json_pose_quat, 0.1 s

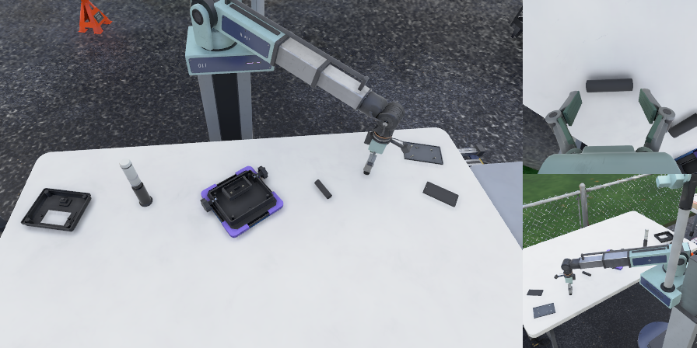R 535 552 40, -1 -1 -100, 86 -51 0, 91. Base. Camera 1258 71 949, -61 5 -79, 9 100 0
{"arm": {"position": [0.535, 0.552, 0.040], "rotation": [0.003, 0.869, 0.494, -0.007], "gripper": 0.091}, "base": [0.000, 0.000, 0.000]}

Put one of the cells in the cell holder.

{"arm": {"position": [0.537, 0.557, 0.036], "rotation": [0.009, 0.869, 0.494, -0.017]}}
